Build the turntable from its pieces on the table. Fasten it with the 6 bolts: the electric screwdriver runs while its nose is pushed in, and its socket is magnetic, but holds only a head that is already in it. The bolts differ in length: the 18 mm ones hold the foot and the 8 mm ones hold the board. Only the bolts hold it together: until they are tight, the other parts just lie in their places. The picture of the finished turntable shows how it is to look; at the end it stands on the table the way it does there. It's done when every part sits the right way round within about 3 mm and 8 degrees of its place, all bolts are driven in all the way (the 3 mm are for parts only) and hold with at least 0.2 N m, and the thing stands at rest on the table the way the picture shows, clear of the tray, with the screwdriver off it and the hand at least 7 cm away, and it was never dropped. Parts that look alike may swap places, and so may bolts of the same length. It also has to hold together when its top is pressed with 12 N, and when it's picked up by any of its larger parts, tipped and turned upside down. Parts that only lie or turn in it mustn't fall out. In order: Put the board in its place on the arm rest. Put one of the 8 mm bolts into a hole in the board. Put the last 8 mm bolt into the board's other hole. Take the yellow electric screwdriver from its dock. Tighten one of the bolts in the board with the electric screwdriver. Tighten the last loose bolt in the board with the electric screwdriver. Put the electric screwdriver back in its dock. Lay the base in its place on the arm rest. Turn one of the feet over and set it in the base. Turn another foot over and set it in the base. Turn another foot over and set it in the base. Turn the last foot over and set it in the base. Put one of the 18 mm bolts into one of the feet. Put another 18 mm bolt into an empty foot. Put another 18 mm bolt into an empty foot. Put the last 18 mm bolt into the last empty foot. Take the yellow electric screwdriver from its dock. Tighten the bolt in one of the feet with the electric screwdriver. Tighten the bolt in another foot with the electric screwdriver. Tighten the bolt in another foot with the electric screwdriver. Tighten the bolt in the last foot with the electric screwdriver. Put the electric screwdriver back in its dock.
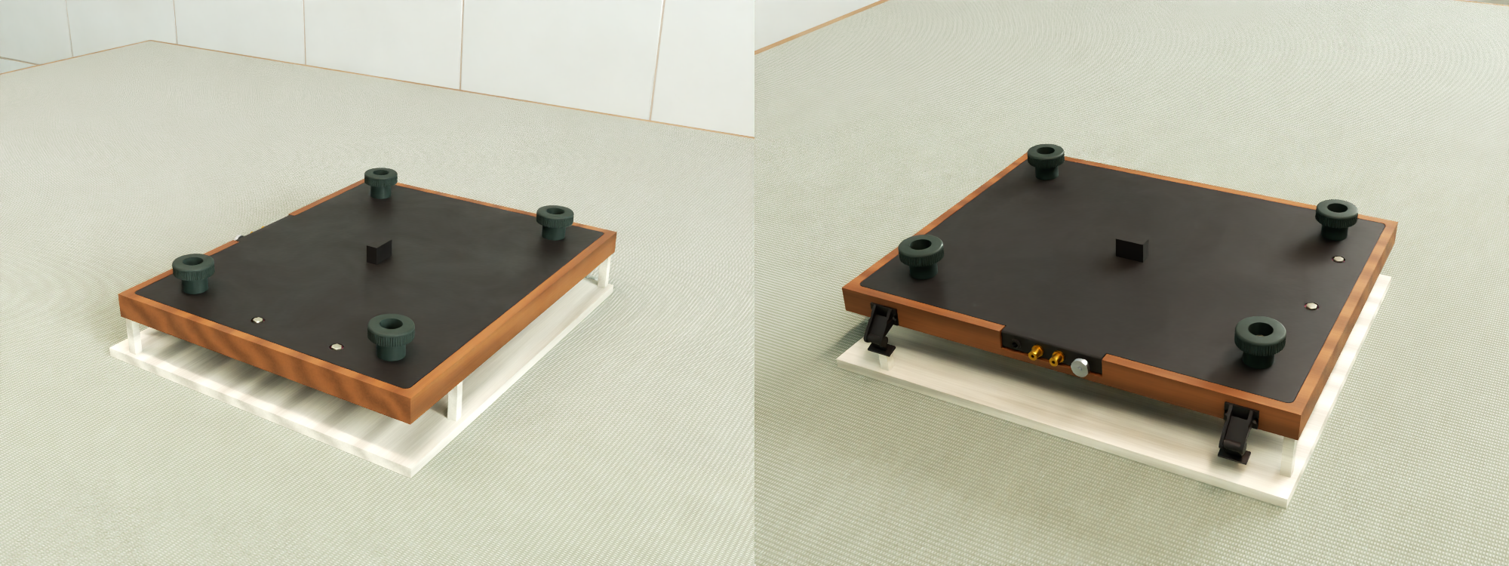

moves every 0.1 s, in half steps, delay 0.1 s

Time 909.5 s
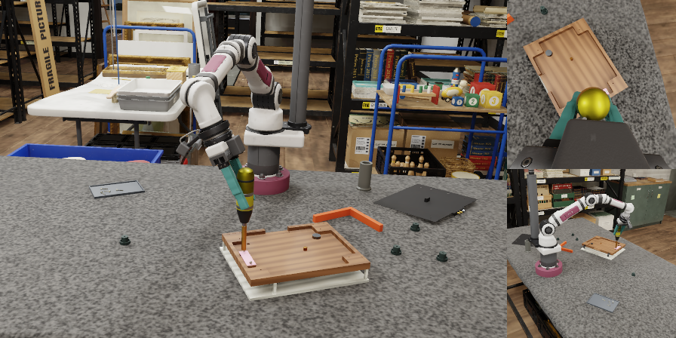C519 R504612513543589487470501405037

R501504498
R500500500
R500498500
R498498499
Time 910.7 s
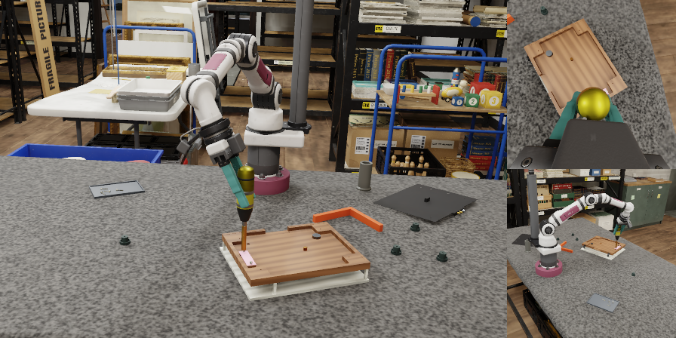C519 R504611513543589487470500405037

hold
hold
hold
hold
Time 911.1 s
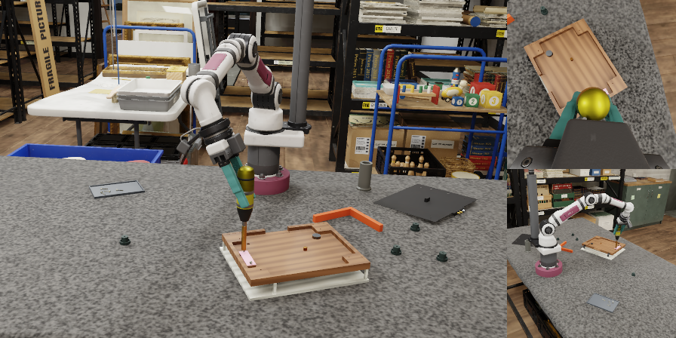C519 R504611513543589487470500405037

hold
hold
hold
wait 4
R500502500499504502500
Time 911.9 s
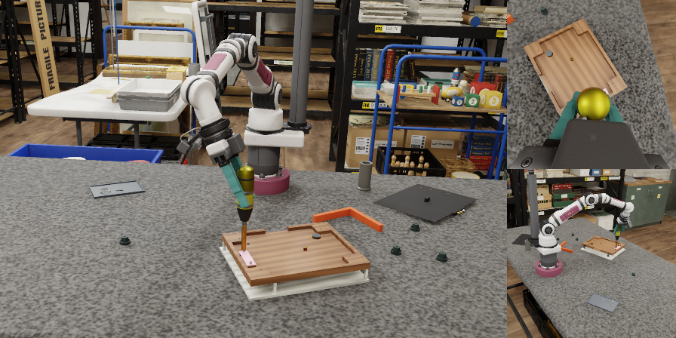C519 R504611513543589487470500405037

R498500499499514502500
R499500497501524503500
R497500497501530503500
R497500497503534503500
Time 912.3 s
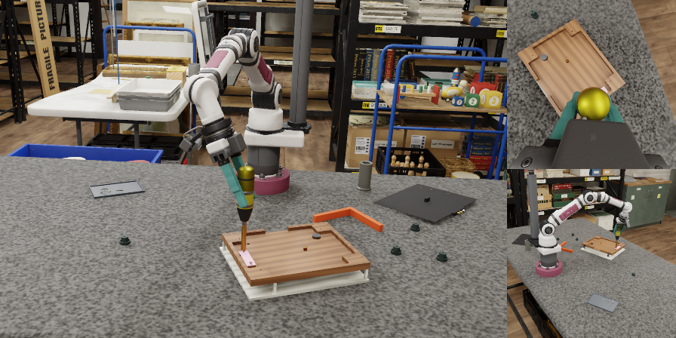C519 R504611513540590482458500409037

R496500499503536503500
R496502499501536503500
R496502499501536503500
R498500499502534501500
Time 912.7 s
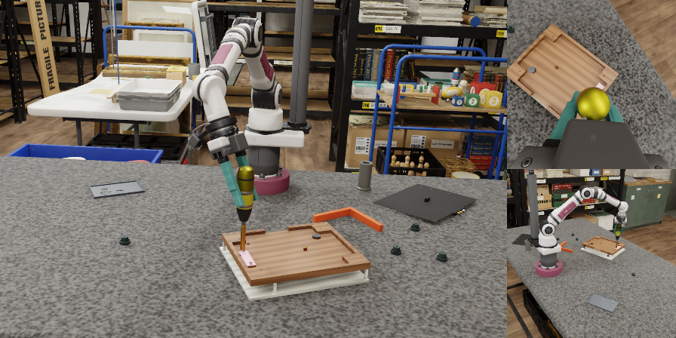C519 R502611512533590471435500424037

R498500499500534500500
R499502497500534500500
R498502499501536498500
R497502501502536501500
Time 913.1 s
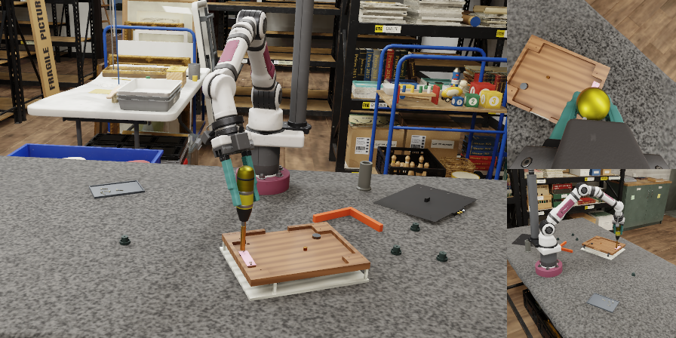C519 R501611511524590463417500444037

R498500499502534501500
R498502499502534501500
R496500500502536501500
R497500501500536500500
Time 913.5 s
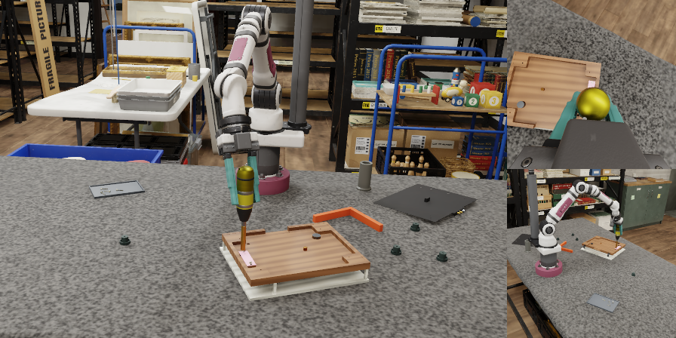C519 R500611510514590458405500468037

R497502501500534500500
R497502501502534501500
R497502501502534501500
R497502501502532501500
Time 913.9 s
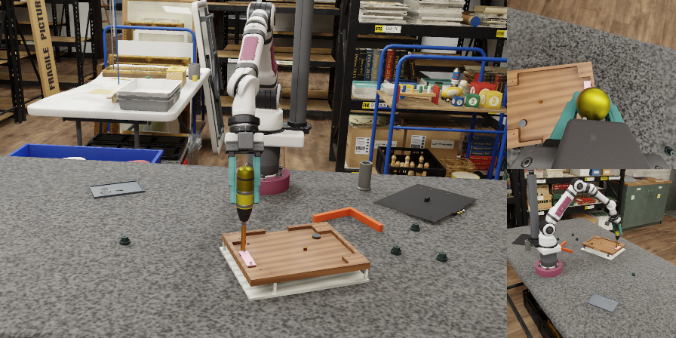C519 R499611510503590455400500494037

R497502501502528501500
R497504501502522501500
hold
hold
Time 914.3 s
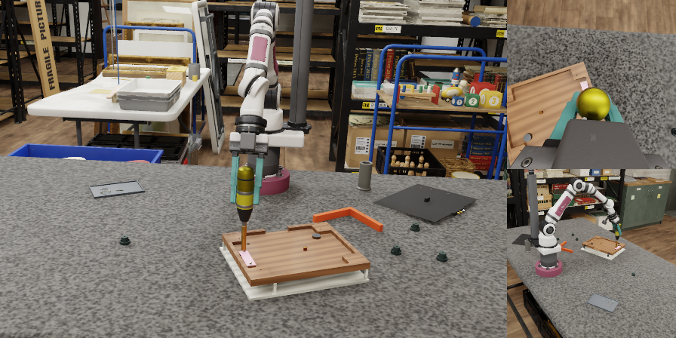C519 R498611510495590456401500512037

R499502502500500500500
hold
hold
hold
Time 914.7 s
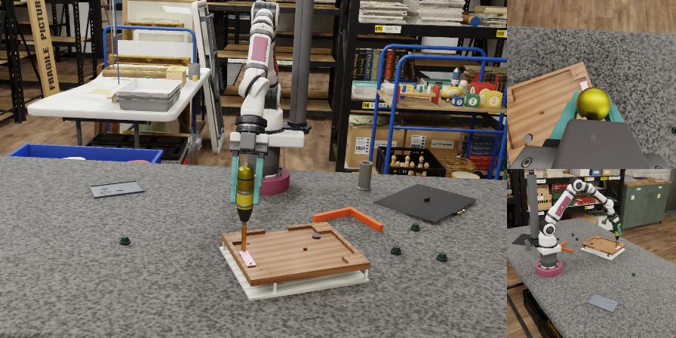C519 R498611511495589455401500513037

hold
hold
hold
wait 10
R500496500
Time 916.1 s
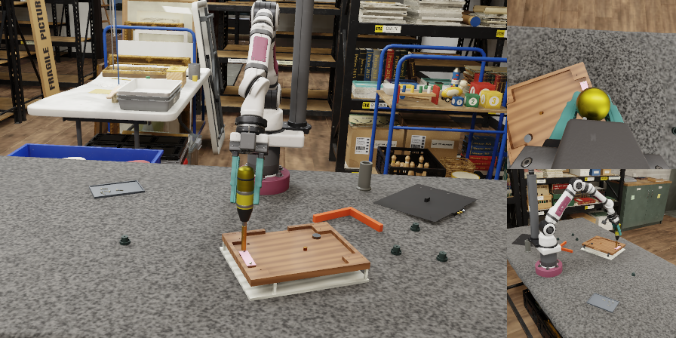C519 R498611511495589455401500513037

R498490499
R498486493
R499486487
R500492489
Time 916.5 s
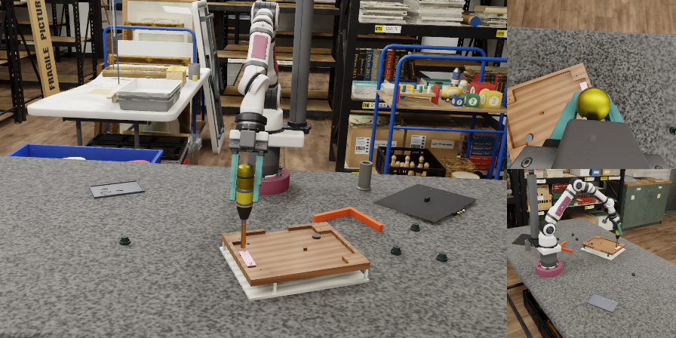C519 R498610510495590456401500513037

hold
hold
hold
hold
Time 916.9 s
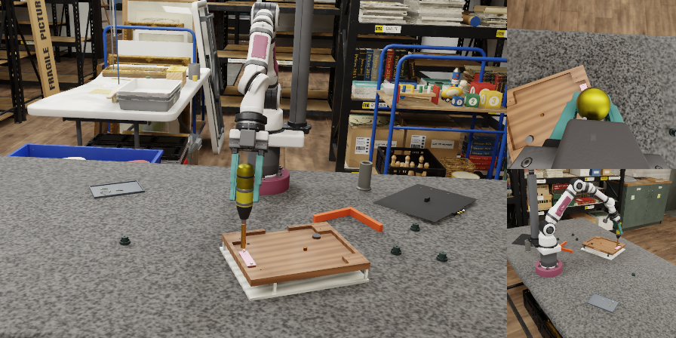C519 R498609509495590456401500512037

hold
hold
hold
hold
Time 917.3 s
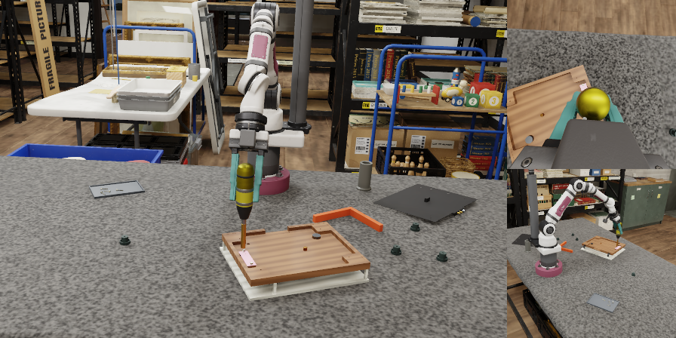C519 R498609509495590456401500512037

hold
hold
hold
hold
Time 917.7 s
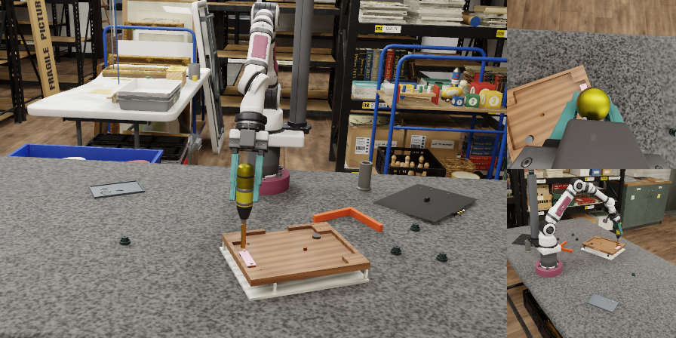C519 R498609509495590456401500512037

hold
hold
hold
hold
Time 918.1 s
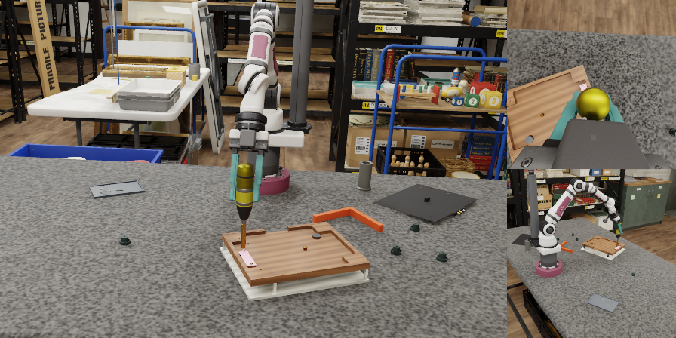C519 R498609509495590456401500512037

hold
hold
hold
R499500502
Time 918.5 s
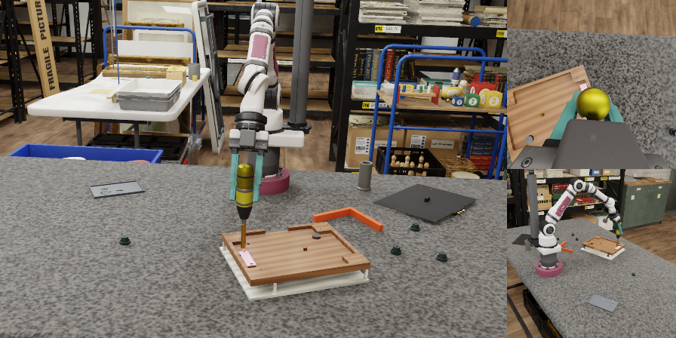C519 R498609509495590456401500512037

R500502504
R502502507
R502500505
R500500504
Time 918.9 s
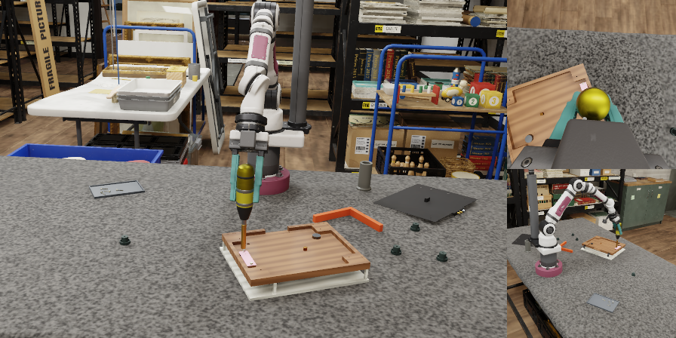C519 R498610510495590456401500513037

R502500505
R502500505
hold
hold
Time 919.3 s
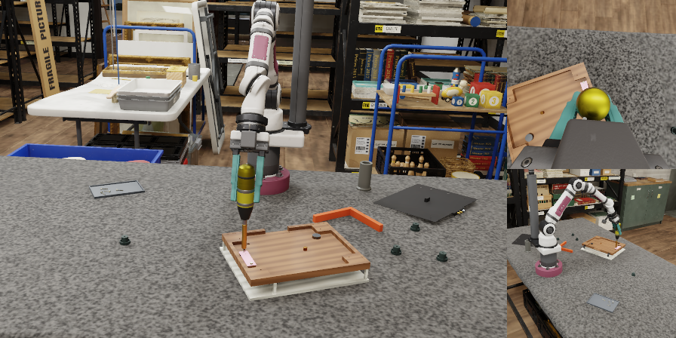C519 R499610511495590456401500512037

hold
hold
hold
hold
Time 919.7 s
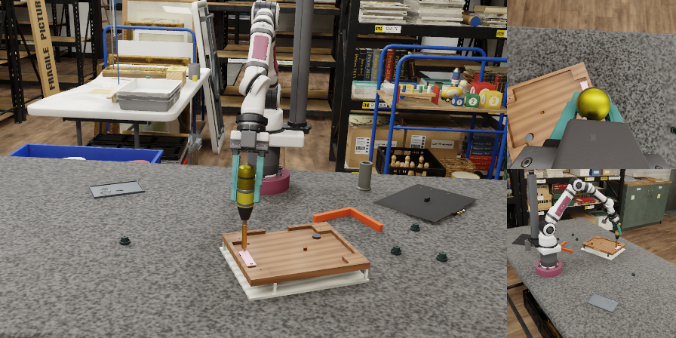C519 R499610511495590456401500512037

hold
hold
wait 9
R500500500
hold
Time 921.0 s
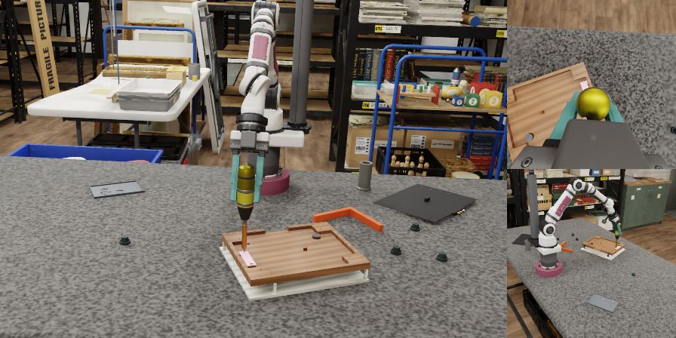C519 R499610511495590456401500512037

R500502500
R500502500
R500502500
hold
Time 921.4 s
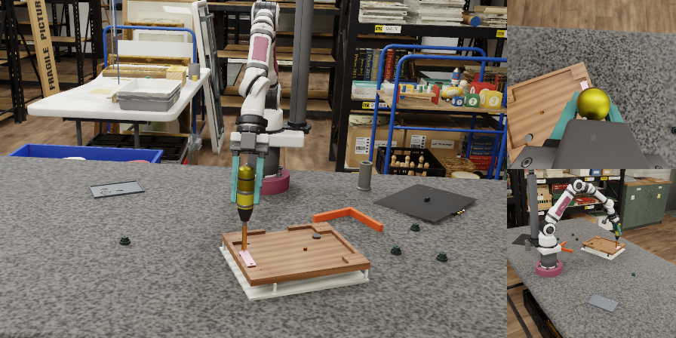C519 R499611510495590456401500512037

hold
hold
R499502502
hold
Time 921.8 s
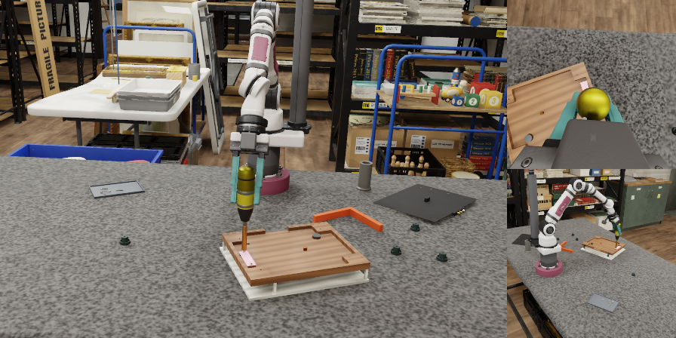C519 R499611510495589456401500512037

hold
hold
hold
hold
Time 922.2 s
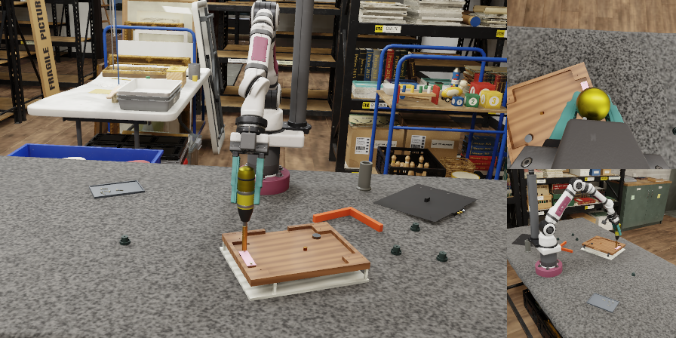C519 R499611510495589455401501512037

hold
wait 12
R498500499502506501500
R498500499502518501500
R497500501502526501500
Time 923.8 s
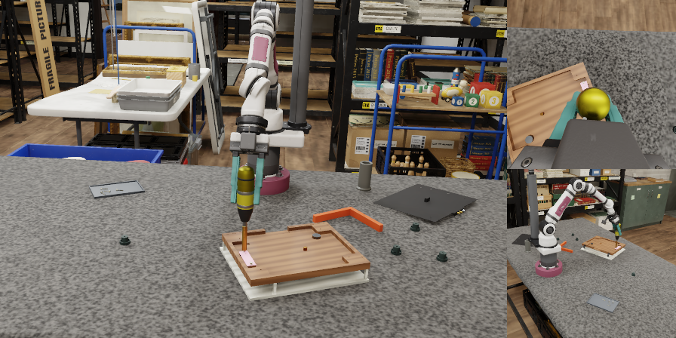C519 R498611510494590456401501516037

R497498501504532501500
R495498502504534500500
R496500505503534499500
R497500503502536501500
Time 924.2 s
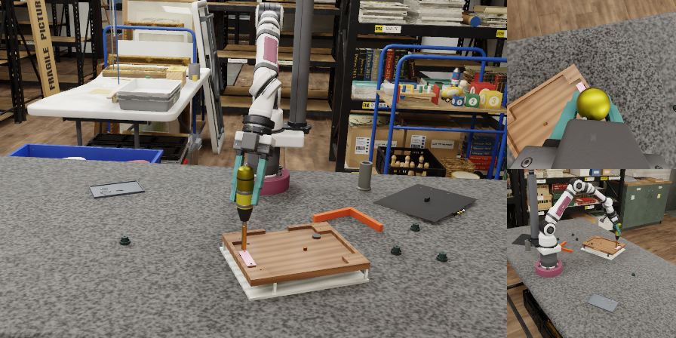C519 R497611511484590460408501539037

R497502503502536501500
R497504501500536500500
R497502501497534501500
R497500501497534501500
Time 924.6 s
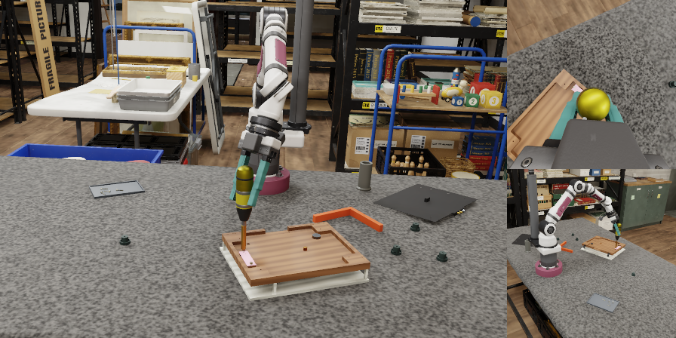C519 R496611512473590466422500563037

R497502501500534500500
R499502502500534500500
R501500503500534500500
R500502500500536500500
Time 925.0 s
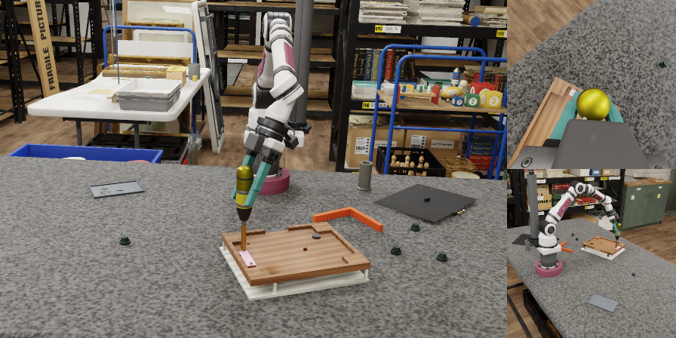C519 R495611513464590474441500581037

R500500500498536499500
R500502500498534499500
R500502500500534500500
R501500503500534500500
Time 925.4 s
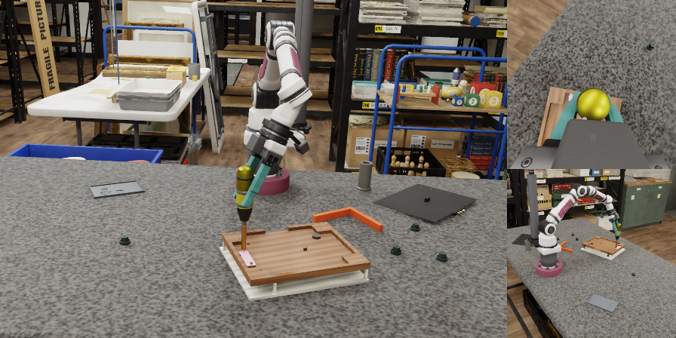C519 R495611514459590484465500594036

R501500503500534500500
R499502502500532500500
R499502502499528502500
R499502502501520503500
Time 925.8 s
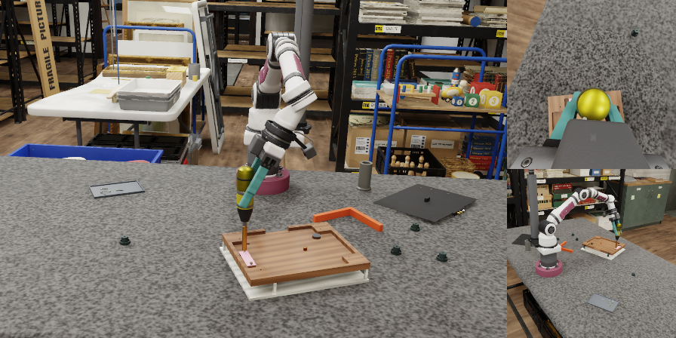C519 R495611515457590495489500599036

hold
hold
hold
hold
